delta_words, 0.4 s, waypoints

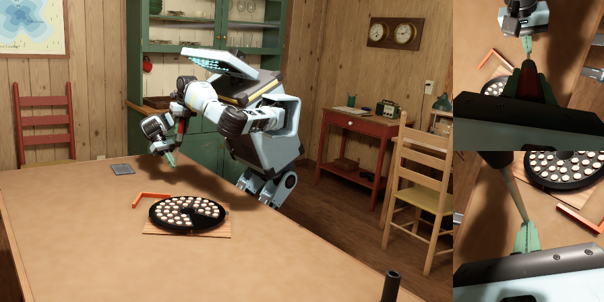R -205 607 1751, 55 68 -49, -67 0 -74, 1. L -174 438 1724, -12 99 11, 88 6 48, 32. Base. Camera 719, 2 29 96, 100 -6 0

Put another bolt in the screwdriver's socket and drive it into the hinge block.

R right 0 tipaway 0 close 1 L up 1 tipaway 0 close 32 B500500500
